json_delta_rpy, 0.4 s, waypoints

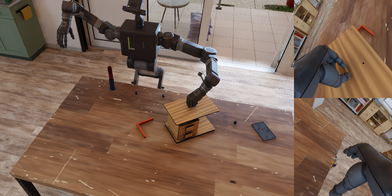R 367 -386 1246, 0 0 -100, 100 0 0, 96, tips 15 -12 123, 21 106 124, 4 106 125, -13 107 122, -28 104 102. L 484 482 978, 1 0 -100, -61 80 -1, 4, tips 16 -34 124, 16 -61 125, 6 -45 63, -10 -43 56, -22 -42 51. Base. Camera 1600 498 2065, -70 -20 -69, -26 96 -1

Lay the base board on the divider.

{"right": {"position": {"x": 0.0, "y": 0.1, "z": 0.2}, "rotation": {"roll": 0.1, "pitch": 0.0, "yaw": 0.0}}, "left": {"position": {"x": -1.5, "y": 12.2, "z": -25.3}, "rotation": {"roll": 0.1, "pitch": 0.0, "yaw": -0.2}, "grip": 0.00, "thumb": {"thumb_x": 1.9, "thumb_y": -16.9, "thumb_z": -6.0}, "index": {"index_x": 2.5, "index_y": 16.8, "index_z": -6.0}, "middle": {"middle_x": 0.0, "middle_y": 0.0, "middle_z": -0.1}, "ring": {"ring_x": -0.1, "ring_y": -0.3, "ring_z": -0.1}, "little": {"little_x": 0.4, "little_y": 0.0, "little_z": -0.1}}, "base": {"forward": 0.0, "left": -0.2, "turn_left": 0.0}}
